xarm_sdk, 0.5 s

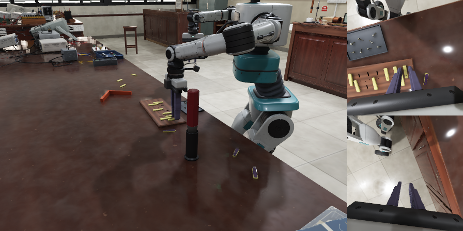R 359 -371 117, 0 0 -100, 100 0 0, 27. L 397 314 33, -1 0 -100, -45 89 0, 23. Base. Camera 296 1345 489, 10 -91 -40, -99 -11 0
right.set_servo_cartesian([359.0, -370.8, 117.5, 179.9, 0.2, 89.8])
right.set_gripper_position(177)
left.set_servo_cartesian([396.8, 314.4, 33.4, -179.9, -0.4, -153.1])
left.set_gripper_position(151)
base.move(0.0, 0.0, 0.0)

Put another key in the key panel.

right.set_servo_cartesian([358.9, -370.8, 117.5, 179.9, 0.2, 89.8])
left.set_servo_cartesian([397.1, 314.2, 107.6, -180.0, -0.5, -153.1])
